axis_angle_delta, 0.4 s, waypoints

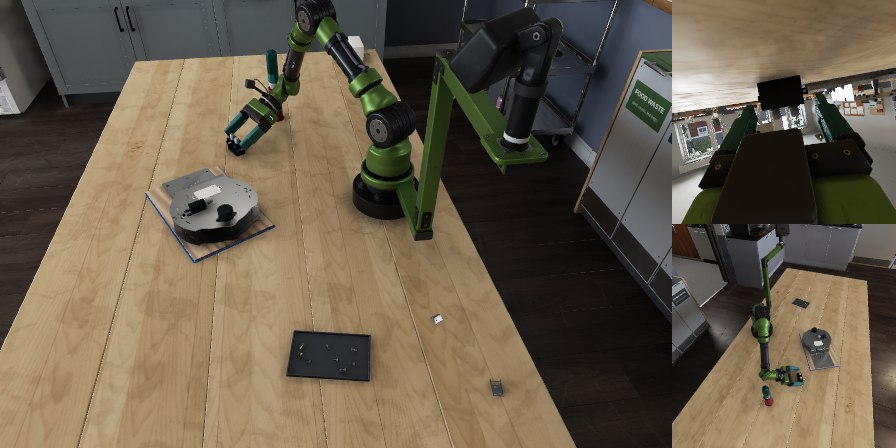R 380 -286 43, 74 44 -50, -51 86 0, 84. Camera 250 957 765, -9 -75 -65, -99 13 0

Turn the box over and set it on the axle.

position: 0.0 -0.1 -2.8; rotation: -0.87 0.43 -0.24 0.1
